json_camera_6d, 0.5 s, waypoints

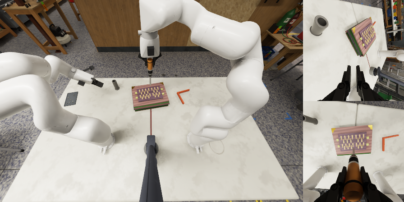R -9 -227 601, 0 54 84, 99 -9 6, 31. L -388 -125 749, 74 35 57, 64 -10 -76, 12. Camera 794, 0 -53 -85
{"right": {"position": [-0.009, -0.227, 0.601], "rotation": [-0.113, -0.839, 0.532, 0.994, -0.095, 0.062], "gripper": 0.031}, "left": {"position": [-0.388, -0.125, 0.749], "rotation": [0.206, -0.932, 0.297, 0.637, -0.102, -0.764], "gripper": 0.012}}

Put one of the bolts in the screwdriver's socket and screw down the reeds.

{"right": {"position": [-0.008, -0.230, 0.595], "rotation": [-0.185, -0.830, 0.526, 0.983, -0.156, 0.100], "gripper": 0.000}, "left": {"position": [-0.502, -0.110, 0.778], "rotation": [-0.156, -0.789, 0.594, 0.848, -0.415, -0.329], "gripper": 0.012}}
